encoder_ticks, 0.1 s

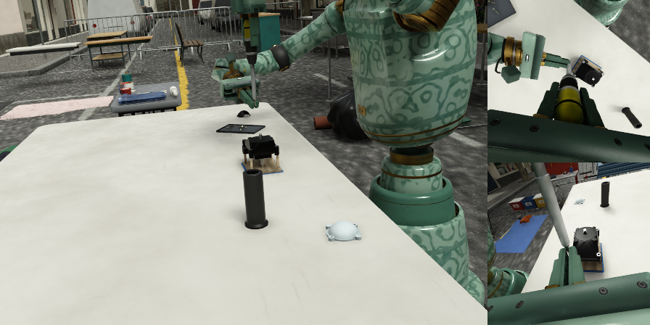R joints 63 34 -63 89 145 -72 125, 473 -11 154, -25 90 -34, 96 27 0, 3. L joints 134 8 -107 87 155 -100 121, 469 -1 325, 1 1 -100, -33 94 1, 31. Torso joints 269. Base. Camera 680 1366 428, -11 -95 -31, -99 14 -8
2760,2431,1327,3057,3697,1224,3465,3,3578,2144,831,3034,3806,912,3428,31,269,0,0,2048

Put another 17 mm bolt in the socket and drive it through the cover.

2772,2436,1319,3070,3678,1236,3482,0,3574,2148,833,3037,3804,918,3425,21,270,0,0,2048
